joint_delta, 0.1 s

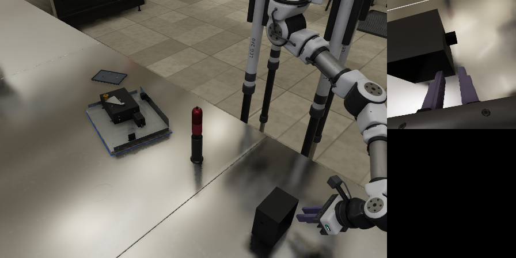R joints -71 75 91 54 61 101 115, 693 292 81, -12 -70 -70, -99 17 0, 22. Torso joints 673. Base. Camera 1323 340 856, -64 -42 -64, -55 83 0

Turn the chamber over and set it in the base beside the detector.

R499499500502500499499500 B500500500
